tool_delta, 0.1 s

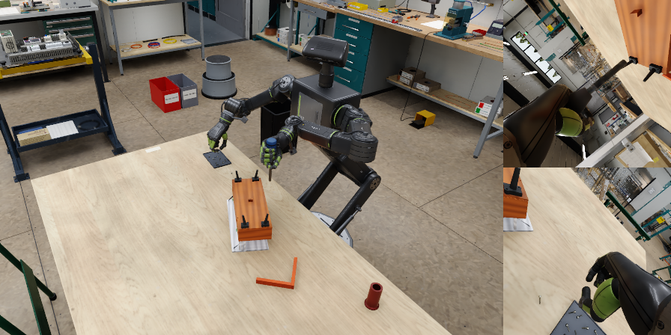R -138 983 1582, 0 100 1, -72 1 -70, 2, tips 17 34 106, 19 60 108, 6 43 74, -10 40 66, -21 39 60. L 90 772 1149, 6 11 -99, 98 -18 4, 0, tips 15 -44 124, 17 -53 123, 6 -42 79, -10 -38 77, -22 -37 74. Base. Camera 1103, 1 56 83, 100 -2 0

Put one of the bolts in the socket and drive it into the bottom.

R511490513499499524499t500500500i500500500m500501500r500500500l500500500 L500500500500501500500t501489496i502512494m500499495r500498489l501498485 B500500500
